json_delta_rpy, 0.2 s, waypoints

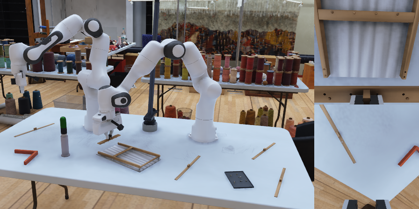R 295 -725 288, 13 11 -98, 72 67 17, 22. L 372 -148 88, 4 7 -100, 92 -40 1, 7. Camera 1976 465 808, -93 -20 -30, -21 98 2

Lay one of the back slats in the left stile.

{"right": {"position": {"x": -32.4, "y": 8.2, "z": -38.7}, "rotation": {"roll": -3.9, "pitch": 3.2, "yaw": 7.9}}, "left": {"position": {"x": -3.5, "y": -0.5, "z": -21.3}, "rotation": {"roll": 0.1, "pitch": 0.3, "yaw": -1.1}, "grip": 0.00}}
